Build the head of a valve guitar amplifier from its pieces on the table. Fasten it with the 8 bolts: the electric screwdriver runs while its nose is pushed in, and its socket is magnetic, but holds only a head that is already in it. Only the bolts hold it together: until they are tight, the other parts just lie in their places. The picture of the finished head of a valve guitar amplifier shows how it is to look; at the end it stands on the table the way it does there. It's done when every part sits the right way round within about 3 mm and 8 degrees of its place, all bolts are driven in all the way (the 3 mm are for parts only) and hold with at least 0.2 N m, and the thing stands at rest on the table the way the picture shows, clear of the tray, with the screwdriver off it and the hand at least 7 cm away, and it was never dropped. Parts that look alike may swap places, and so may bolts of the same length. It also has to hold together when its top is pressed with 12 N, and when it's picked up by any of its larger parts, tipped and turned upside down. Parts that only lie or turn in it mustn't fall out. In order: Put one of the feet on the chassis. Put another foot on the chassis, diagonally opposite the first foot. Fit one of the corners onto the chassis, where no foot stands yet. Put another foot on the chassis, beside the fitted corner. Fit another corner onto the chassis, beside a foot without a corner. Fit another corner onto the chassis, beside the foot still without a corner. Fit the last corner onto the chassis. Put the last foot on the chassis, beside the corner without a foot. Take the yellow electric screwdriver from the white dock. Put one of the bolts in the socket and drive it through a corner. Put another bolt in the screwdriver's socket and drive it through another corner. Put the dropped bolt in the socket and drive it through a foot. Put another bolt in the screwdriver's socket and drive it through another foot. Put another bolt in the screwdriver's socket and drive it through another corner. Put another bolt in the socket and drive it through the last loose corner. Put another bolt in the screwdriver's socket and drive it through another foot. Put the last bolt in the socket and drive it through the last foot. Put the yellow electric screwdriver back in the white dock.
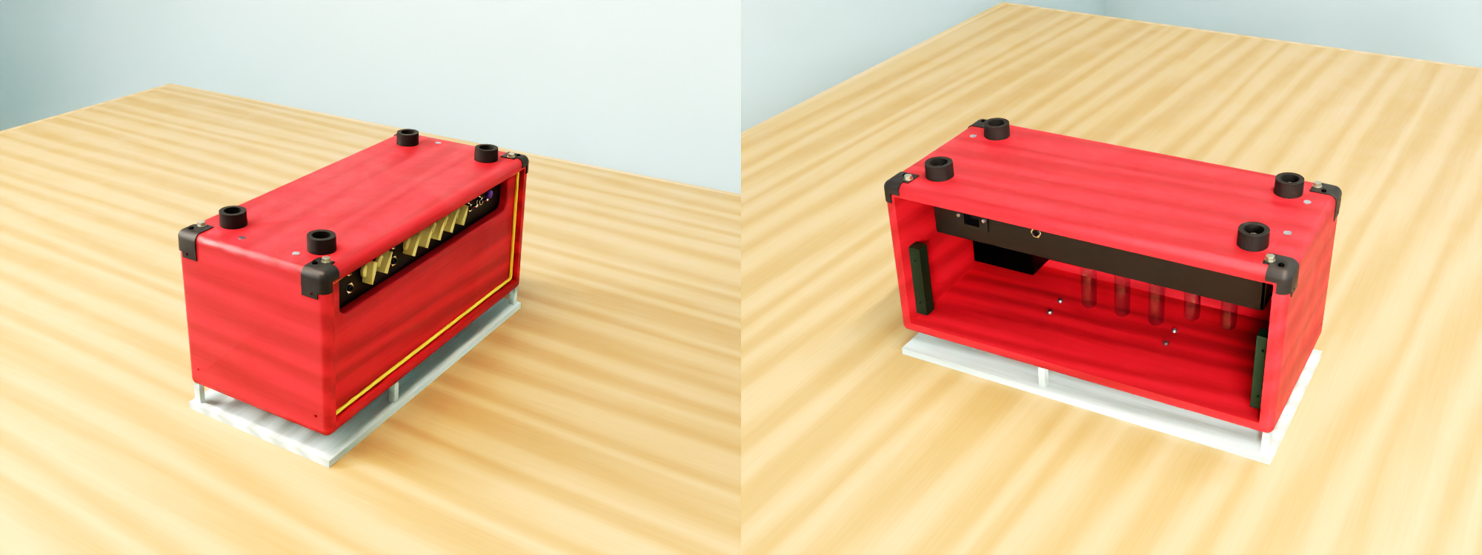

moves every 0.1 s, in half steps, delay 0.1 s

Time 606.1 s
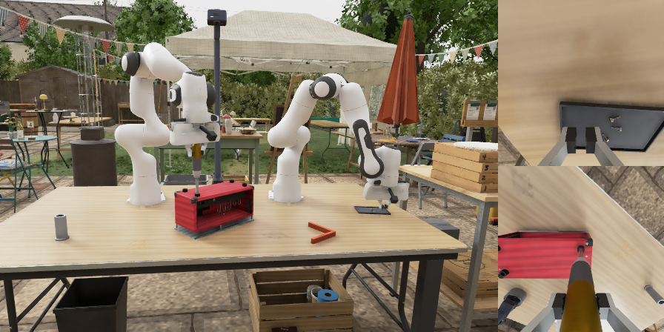C511 R452552560502600499430501429034e382465653 L660623637499600505400499499010e589484652

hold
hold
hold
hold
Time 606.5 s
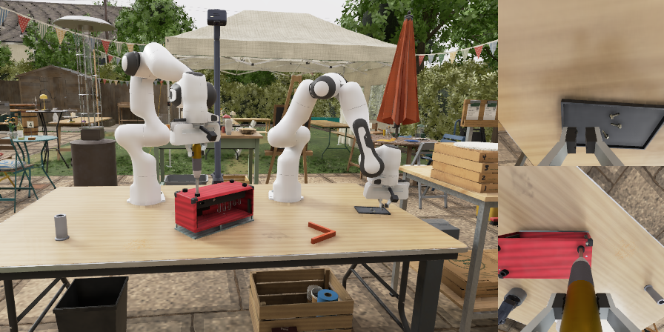C511 R452552560502600499430501429034e382466653 L660622637499600505400499499010e589483652

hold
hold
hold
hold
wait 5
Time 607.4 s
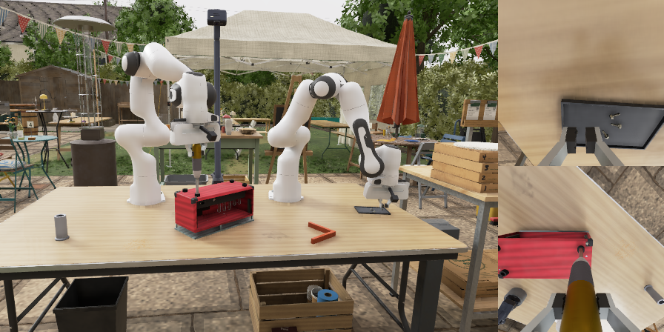C511 R452552560502600499430501429034e382466653 L660622637499600506400499499010e589483652

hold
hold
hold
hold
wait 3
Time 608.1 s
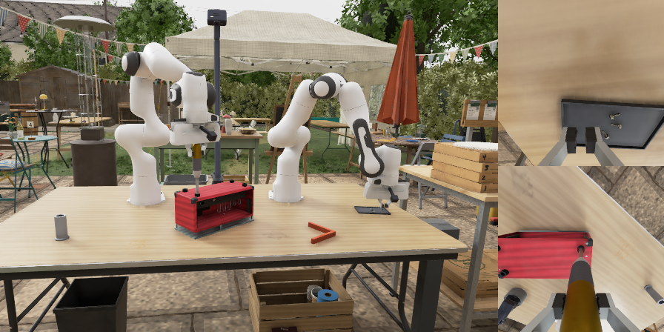C511 R452552560502600499430501429034e382466653 L660622637499600506400499499010e589483652

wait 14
L500500500500500500497
L493498505500494500508
L487494511500486500500
L487494515500476500500
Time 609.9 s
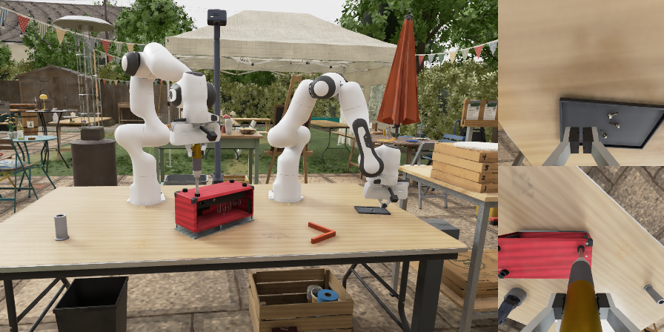C511 R452552560502600499430501429034e382466653 L659622638499600505400499495004e588483652

L487494515500468500500
L484494519500458500500
L482492518500452500500
L482494522500452500500
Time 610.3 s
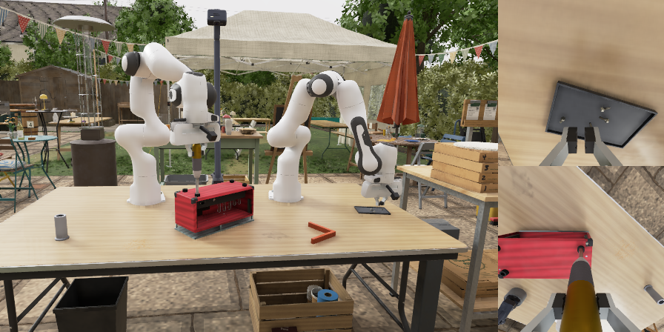C511 R452552560502600499430501429034e382466653 L656621642498600505405499468008e586481653

L482496518500458500500
L484504517502468502500
L487508511502480502500
L493510507
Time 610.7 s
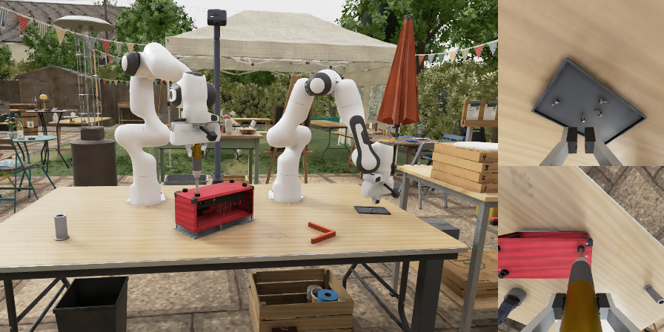C511 R452552560502600499430501429034e382466653 L653620645496600504418499443008e584480654

L500510502500498500500
L502510500
L500506500
hold
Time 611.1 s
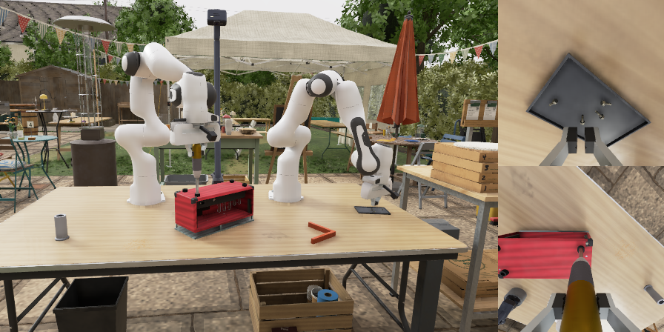C511 R452552560502600499430501429034e382466653 L652622646496600504419499441008e585481653

L500500498
hold
hold
hold
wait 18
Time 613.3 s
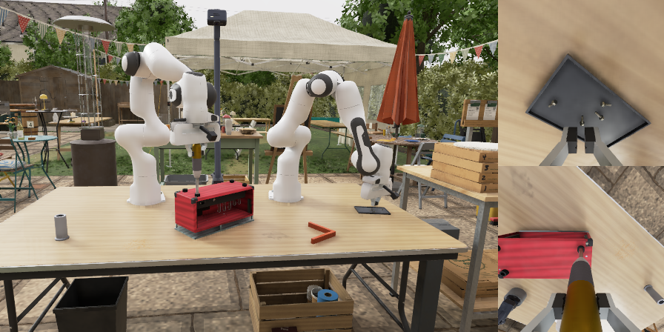C511 R452552560502600499430501429034e382466653 L652623646496600504419499441008e585481653

hold
hold
hold
hold
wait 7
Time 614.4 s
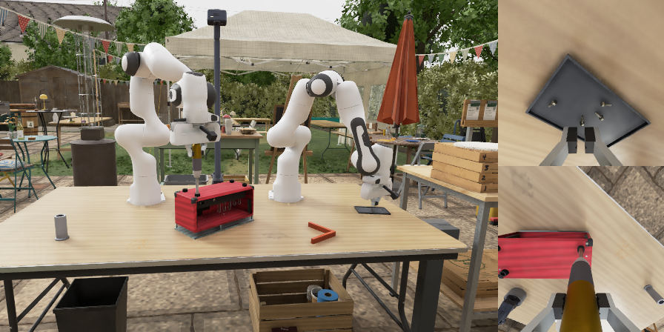C511 R452552560502600499430501429034e382466653 L652623646496600504419499441008e585481653

hold
L500508500500502500500
L500516500500506500500
L498522502
L500520502
L500516500
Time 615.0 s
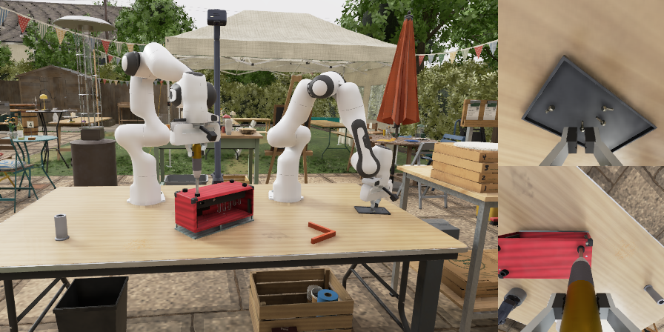C511 R452552560502600499430501429034e382466653 L652625646496600504418499443008e587483652

L502512500
L500508500
L498504498
hold
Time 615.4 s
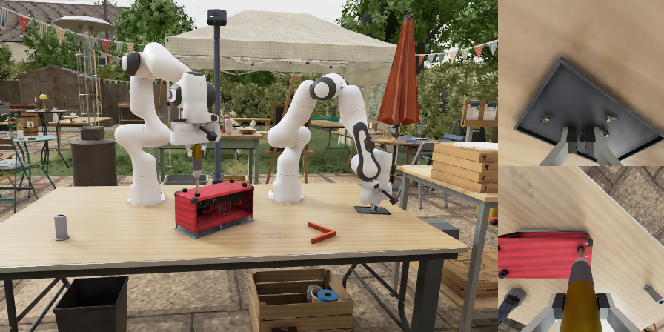C511 R452552560502600499430501429034e382466653 L652628646496600504418499443008e589484650

L498502500
hold
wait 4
L500502500500500500497
hold
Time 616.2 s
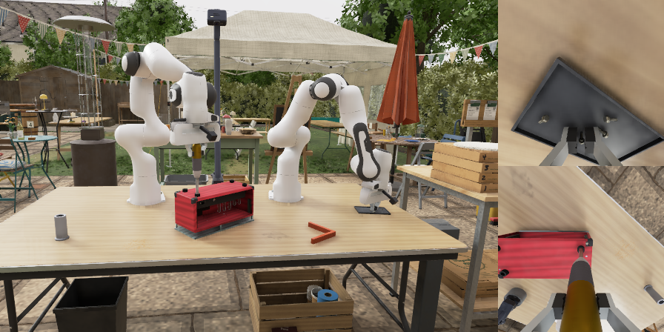C511 R452552560502600499430501429034e382466653 L652629646496600504418499443008e589485650

hold
L500504500
R498514502
hold
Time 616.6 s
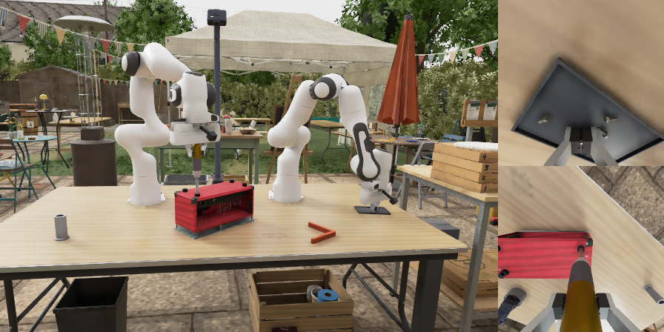C511 R452552560502600499430501429034e382466653 L652629646496600504418499443003e589485650

hold
hold
hold
hold
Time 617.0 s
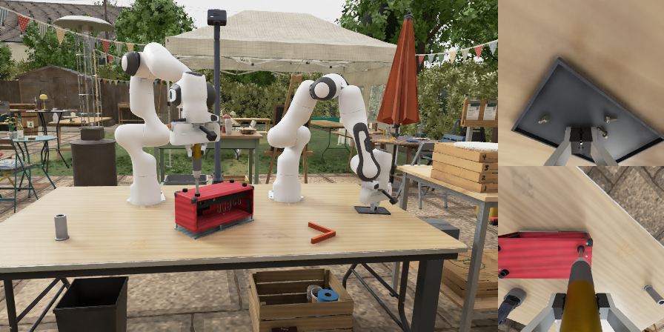C511 R452552560502600499430501429034e382465653 L652629646496600504418499443003e589485650

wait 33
R500510502 L500500500
R500500502 L502490500
R502484502 L500474498
R511462507500496500500 L491456489
R529444513500486500500 L474448477498496504500
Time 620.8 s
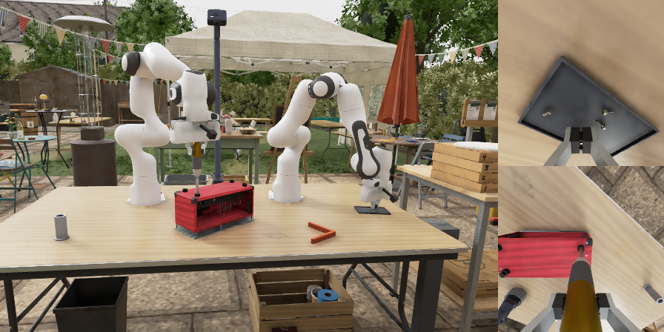C511 R452550561502600499430501429034e382465654 L652625645496600504418499443002e587483651

R554446525500466500500 L451448463495490510500
R567464531500450502500 L435454450494482516500
R569478531500440502500 L423462440492474525500
R560484526500438500500 L418470436491468533500
